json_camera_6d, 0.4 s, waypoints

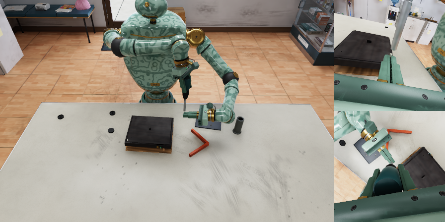R 95 -111 1133, 21 81 55, -57 56 -60, 37. L 97 20 1254, -97 -1 25, 19 -67 72, 2. Base. Camera 991, 0 -74 -68
{"right": {"position": [0.095, -0.111, 1.133], "rotation": [0.792, 0.190, -0.580, -0.574, 0.556, -0.601], "gripper": 0.037}, "left": {"position": [0.097, 0.020, 1.254], "rotation": [-0.158, -0.743, -0.650, 0.195, -0.669, 0.717], "gripper": 0.002}, "base": [0.000, 0.000, 0.000]}

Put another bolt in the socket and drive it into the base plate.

{"right": {"position": [0.092, -0.106, 1.138], "rotation": [0.792, 0.190, -0.580, -0.574, 0.555, -0.602], "gripper": 0.000}, "left": {"position": [0.097, 0.020, 1.254], "rotation": [-0.158, -0.743, -0.650, 0.195, -0.669, 0.717], "gripper": 0.000}, "base": [0.000, 0.000, 0.000]}
